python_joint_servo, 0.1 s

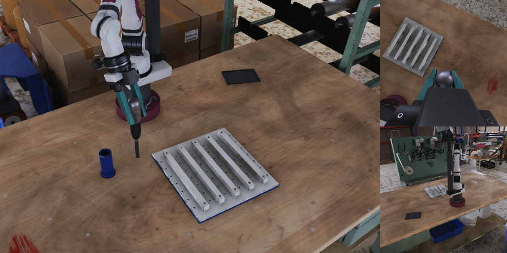R joints 38 6 106 2 66 -84, 345 -180 283, 35 9 -93, 31 -95 2, 34. Camera 1101 -553 968, -61 45 -65, 57 82 3
arm.servo_j([0.662, 0.097, 1.854, 0.034, 1.159, -1.460])
arm.gripper.move(0.034)

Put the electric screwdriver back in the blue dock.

arm.servo_j([0.806, 0.024, 1.918, 0.019, 1.179, -1.476])
arm.gripper.move(0.000)
